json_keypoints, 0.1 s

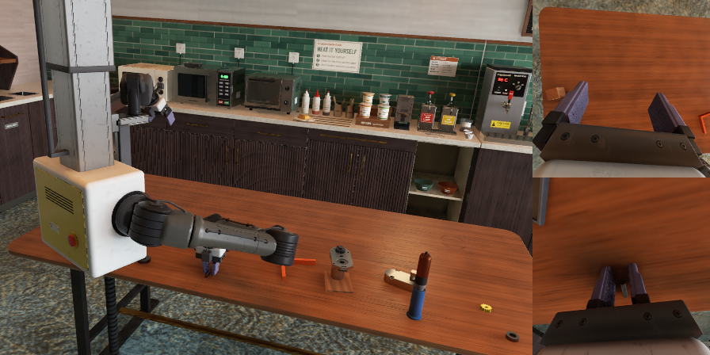R 375 -117 13, 4 2 -100, 41 -91 -1, 24. L 547 382 450, 56 14 -82, 26 -97 0, 94. Base. Camera -618 -1152 867, 73 60 -33, 64 -76 6
{"right": {"points": [369.9, -120.1, 132.8, 365.5, -97.3, 13.0, 383.6, -137.2, 12.8]}, "left": {"points": [480.1, 365.0, 547.8, 561.3, 327.3, 449.7, 532.2, 437.5, 449.4]}, "base": [0.0, 0.0, 0.000]}

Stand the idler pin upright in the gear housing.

{"right": {"points": [370.0, -120.3, 130.8, 366.8, -100.0, 11.1, 382.4, -134.4, 10.8]}, "left": {"points": [479.9, 365.0, 547.7, 561.2, 327.3, 449.6, 532.0, 437.5, 449.3]}, "base": [0.0, 0.1, 0.000]}
